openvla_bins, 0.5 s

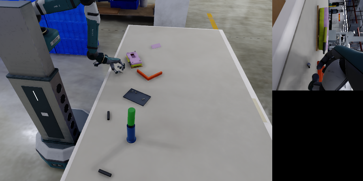R -101 -135 1318, 57 81 14, 70 -56 44, 6, tips 18 31 106, 18 63 108, 6 43 74. Base. Camera 1551, 0 -75 -66

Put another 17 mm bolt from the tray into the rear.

127 123 136 83 137 75 17 128 128 128 128 128 128 128 128 128 128 128 128
